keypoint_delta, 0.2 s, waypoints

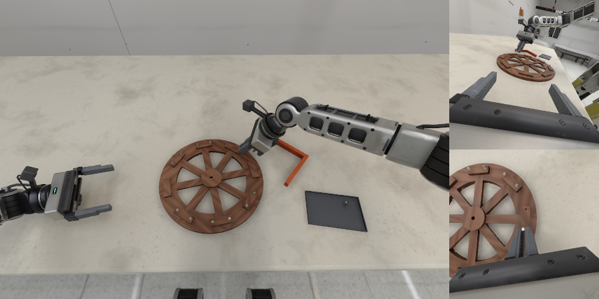R 59 507 388, -48 86 15, 31 1 95, 6. L -308 483 241, 96 11 27, 27 0 -96, 109. Base. Head 0 53. Camera 548, 0 80 60, 100 0 0

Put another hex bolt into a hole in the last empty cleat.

R501500500501499506497499495 L500500500 B500500500 E500500
